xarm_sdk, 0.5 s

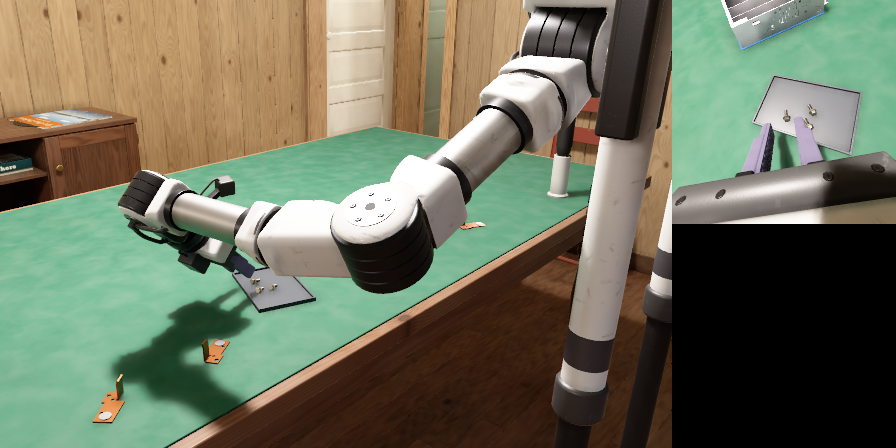R 660 212 805, 9 -70 -70, -99 -12 0, 27. Base. Camera -82 785 1224, 63 -69 -35, -74 -68 0
arm.set_servo_cartesian([659.8, 212.1, 805.2, -179.9, -45.2, -83.1])
arm.set_gripper_position(209)
base.move(0.0, 0.0, 0.0)

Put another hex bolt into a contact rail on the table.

arm.set_servo_cartesian([659.7, 210.7, 804.2, -179.9, -45.2, -83.1])
arm.set_gripper_position(117)
base.move(0.0, -0.1, 0.0)
